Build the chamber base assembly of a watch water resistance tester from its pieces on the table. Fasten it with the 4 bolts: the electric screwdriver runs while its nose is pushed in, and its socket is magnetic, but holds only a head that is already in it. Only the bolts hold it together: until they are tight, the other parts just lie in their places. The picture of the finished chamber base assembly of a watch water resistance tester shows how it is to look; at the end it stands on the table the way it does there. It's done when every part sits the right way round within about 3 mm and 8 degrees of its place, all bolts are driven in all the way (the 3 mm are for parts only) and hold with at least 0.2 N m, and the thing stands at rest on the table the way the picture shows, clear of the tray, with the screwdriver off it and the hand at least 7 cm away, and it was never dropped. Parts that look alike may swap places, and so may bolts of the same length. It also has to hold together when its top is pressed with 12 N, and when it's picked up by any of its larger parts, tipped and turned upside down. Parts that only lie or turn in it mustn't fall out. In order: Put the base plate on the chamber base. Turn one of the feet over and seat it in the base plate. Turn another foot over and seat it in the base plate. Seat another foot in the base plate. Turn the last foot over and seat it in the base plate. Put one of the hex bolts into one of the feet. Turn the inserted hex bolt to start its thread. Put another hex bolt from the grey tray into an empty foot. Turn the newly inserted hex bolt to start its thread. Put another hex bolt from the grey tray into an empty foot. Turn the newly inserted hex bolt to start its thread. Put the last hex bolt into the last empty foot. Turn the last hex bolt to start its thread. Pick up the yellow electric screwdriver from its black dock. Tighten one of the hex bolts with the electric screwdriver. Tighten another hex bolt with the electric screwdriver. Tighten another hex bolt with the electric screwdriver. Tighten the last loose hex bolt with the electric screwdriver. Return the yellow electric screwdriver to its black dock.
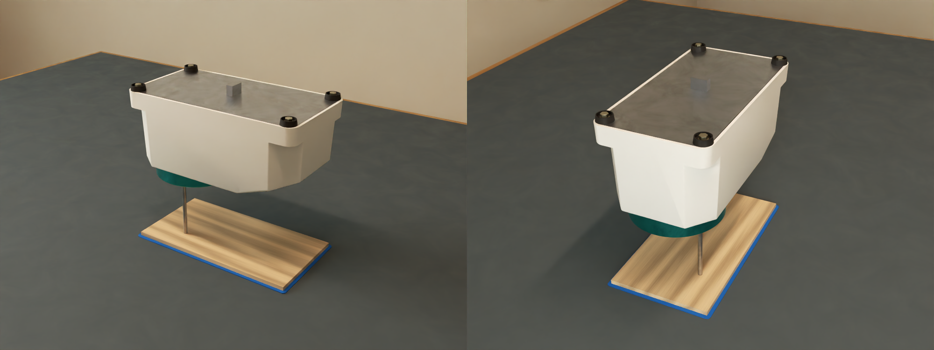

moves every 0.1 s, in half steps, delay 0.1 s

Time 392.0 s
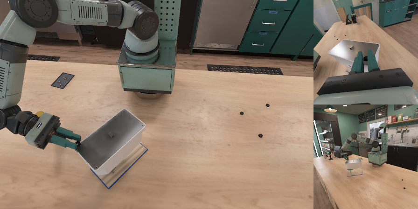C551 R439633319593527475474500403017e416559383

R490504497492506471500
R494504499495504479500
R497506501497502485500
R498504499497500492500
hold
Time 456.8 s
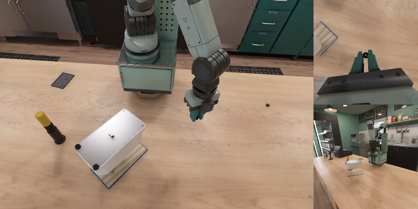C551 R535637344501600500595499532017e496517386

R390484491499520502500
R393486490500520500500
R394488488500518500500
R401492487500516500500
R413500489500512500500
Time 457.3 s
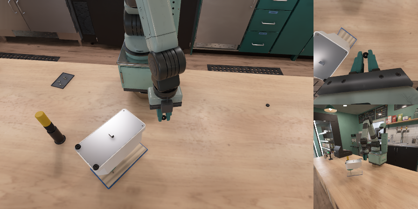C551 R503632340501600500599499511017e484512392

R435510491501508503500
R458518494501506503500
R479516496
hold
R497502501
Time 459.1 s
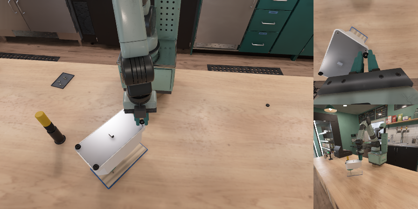C551 R488635338500600500600500504017e478514390

R501510503e492504494
R499512502
R499510502
R499510502
R500510500
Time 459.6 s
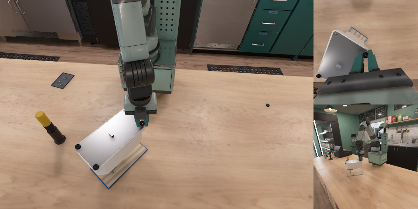C551 R488637339500600500600500504017e477515389

R500510500
R501508498
R500508500
R500506500
R500506500
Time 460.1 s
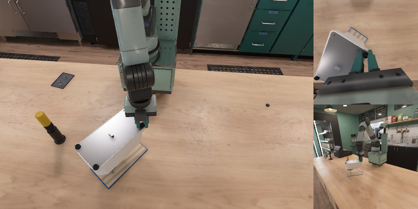C551 R488640339500600500600500504017e477516387

R500504500
R500504500
R499504502
R500500500
hold
R500500500
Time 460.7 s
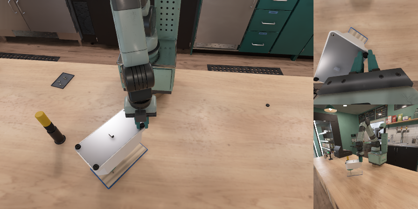C551 R488641339500600500600500504017e477516386

hold
hold
hold
hold
hold
hold
hold
R500500500500500500515
R500500500500500500510
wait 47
R500498500
R504490502
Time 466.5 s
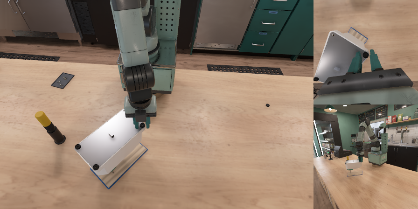C551 R488641339500600500600500504027e477516386

R512480504
R537482510500496500500
R566492516500492500505
R587502523500488500500
R594506526500484500500
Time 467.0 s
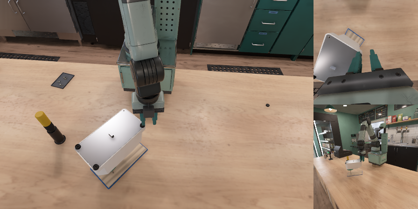C551 R496637341500600500600500507029e481514389

R598510528500482500500
R599512531501482498500
R597512534501480498500
R600510533500478500500
R601510532500476500500
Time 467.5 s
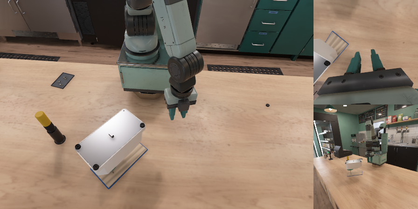C551 R521640349500600500597500523032e493515388

R599512531500476500505
R598514532501476498500
R596514532499474497500
R598516537498474499500
R598516541500474500500
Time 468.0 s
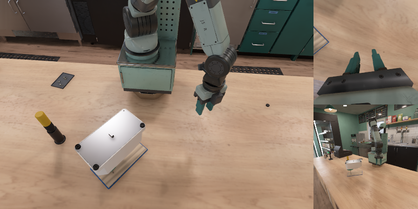C551 R548643357500600500590500544037e508519386

R601516541500472500500
R600516538500472500504
R600516538501472498500
R598516537501472498500
R601518536500472500500e556542495
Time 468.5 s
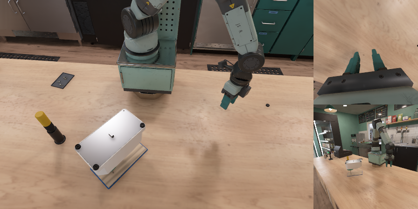C551 R574648368500600500576500565041e524527386

R601520536500472500500
R595522538500474500500
R596524541499474497500
R595526542499474497504
R593528539500476500500
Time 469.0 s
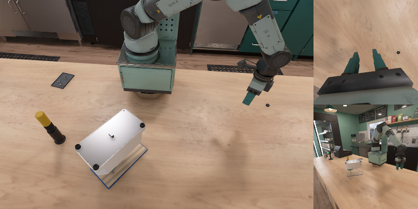C551 R601653378500600500557500582041e541540386

R593530539500476500500
R593532537501476498500
R591536538499478497500
R588542539498480499500
R584550539500482500500
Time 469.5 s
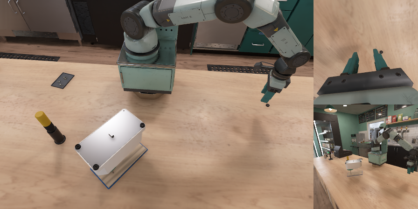C551 R626662389500600500537500593045e558558391

R576560537501484498504
R559564530499486497500
R544562525498488499500
R527552514498492499497
R512540506
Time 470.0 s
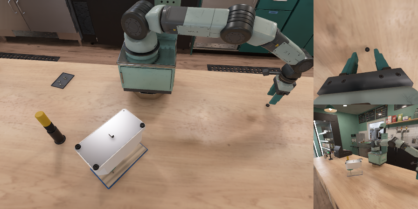C551 R644677398499600500523500597049e570584402

R504522500501498498500
hold
hold
hold
hold
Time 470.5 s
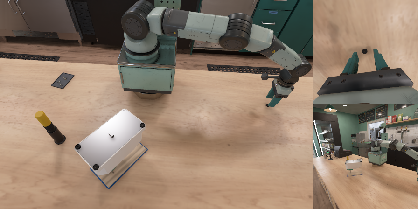C551 R645682399500600500521500598046e571590403

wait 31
R500500500500500500494
R498502499
R494504499
R492506498500500500494
R494506499
R494508499500500500496
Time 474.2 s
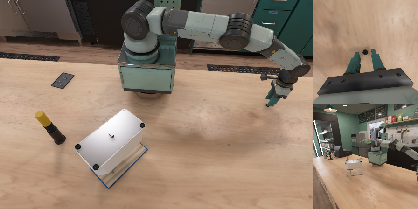C551 R644683398500600500521500598034e571589403

R494510499500500500494
R494510499
R496510500
R498510499
R500510500
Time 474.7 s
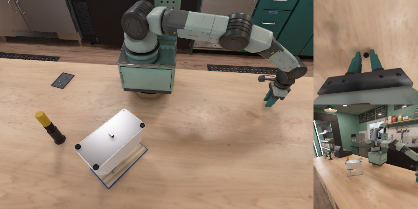C551 R643686398500600500521500598028e571589402

R500510500
R500510500
R500508500
R502506501
R502504501
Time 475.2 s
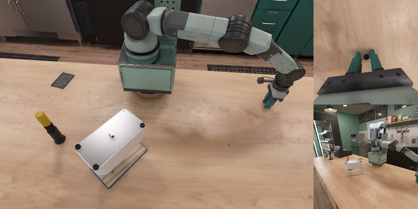C551 R643688398500600500521500598028e571591402

R499504502
R500504500
R500504500
R500504500
R500500500
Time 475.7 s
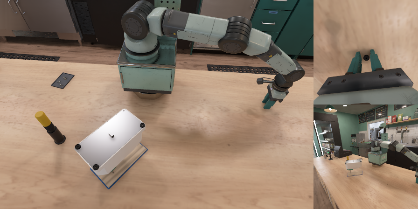C551 R643689398500600500521500598028e571592402

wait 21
R500500500500500500495
hold
R500500500500500500495
R500500500500500500495
R500500500500500500495
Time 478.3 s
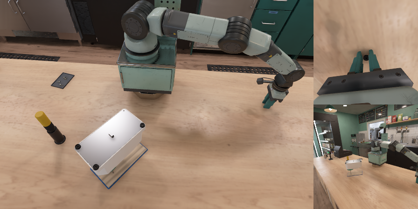C551 R643689398500600500521500598018e571592402

R500500500500500500495
hold
R500500500500500500495
R500500500500500500504
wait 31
R500490500
R498472499
R488452494500498504500
R472438485500498509500
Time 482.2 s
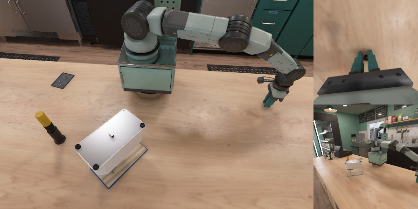C551 R643687398500600500521500598017e571590402

R451430473503496513500
R432434461503496515500
R418442453504496518500
R409446453504496522500
R404452455505494525500
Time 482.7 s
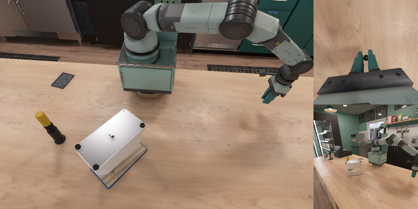C551 R629670390489599502518500598017e564571393

R397458456505494525500
R394462457504494527500
R395464459504494527500
R396464462503494529500
R391464462502494530500e463470476
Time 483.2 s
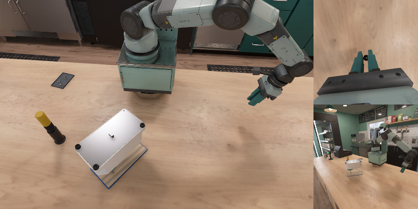C551 R602658379467594504512500599017e553558385

R390466464502492530500
R388466465504492531500
R388468465504492531500
R391472466502492530500
R387472466501492532500
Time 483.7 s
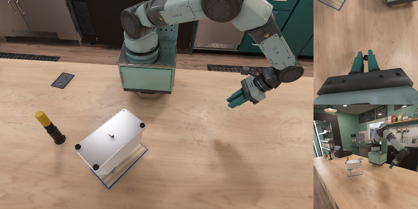C551 R576650370446584504506500600017e544550380

R389470470501494532500
R389468472500494531500
R390470473500492531500
R389472475500492531500
R388472478500492531500
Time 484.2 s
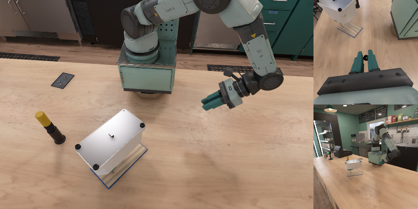C551 R543641361422563499499500600017e537543378

R385472479499492529500
R388476478499494529500
R391478480498494526500e473494486
R390478482498494526500
R391480484499494524500
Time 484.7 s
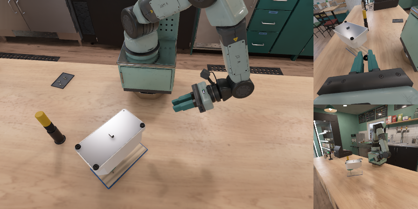C551 R513634355409541494493500600017e530539376

R393484485497494523500
R393486485498494521500
R392488487499494520500
R400494489499496515500
R414502492498496512500
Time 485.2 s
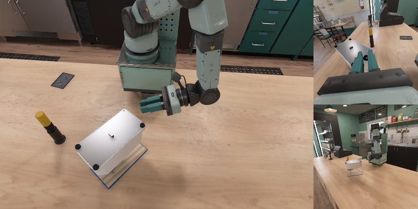C551 R483630351403521488488499599017e524539372

R437512497498498508500
R463520497498498504500
R488518498499500502500
hold
R500502500
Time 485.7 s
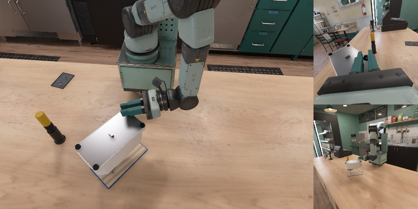C551 R469633350402514486486500599017e521544367

hold
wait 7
R500502500
R498506499
R498510499
R499510502
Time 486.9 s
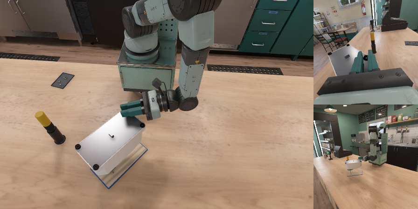C551 R469634349402514486486500599017e521544366

R499510502
R499508502
R500506500
R500504500
R500504500
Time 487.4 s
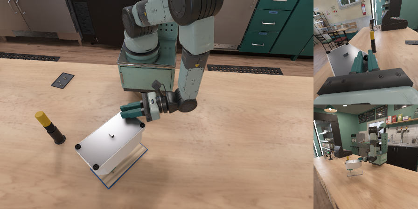C551 R468636350402514486486500599017e522546365

R500504500
R500504500
R500500500
hold
hold
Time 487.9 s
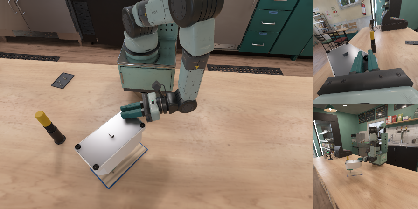C551 R469636350402514486486500599017e522547365

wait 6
R500500500500500500515
R500500500500500500511
hold
hold
hold
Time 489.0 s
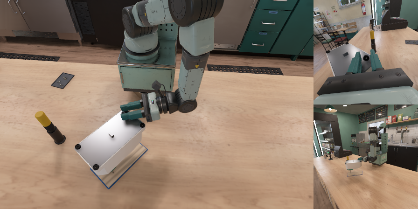C551 R469636350402514486486500599028e522547365

R498500499502500492500
R496498498502500483500
R496496500503500472500
R496498500504500466500
R496498500505500464500
